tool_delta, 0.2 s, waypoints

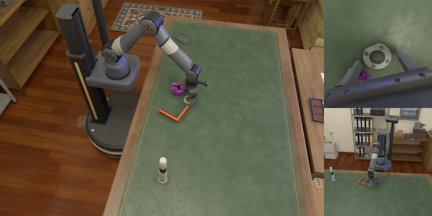R 175 1180 952, 0 100 0, 20 0 -98, 86. Base. Camera 1205, 0 80 59, 100 0 0

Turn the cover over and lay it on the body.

R500500500500500500497
